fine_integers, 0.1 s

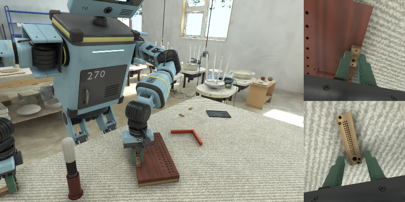R 237 -470 784, 1 0 -100, -98 18 -1, 40. L 458 -92 815, -1 1 -100, -55 -84 0, 16. Base. Camera 909 -492 1303, -64 67 -37, 71 70 4
23697,-46996,78415,-20127,24071,-72,4015,45804,-9161,81480,-30058,8990,129,1615,0,0,0

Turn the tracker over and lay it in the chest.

23751,-47078,77216,-20121,24057,-98,4015,45857,-9229,81256,-30068,8995,79,0,-3,-2,-1
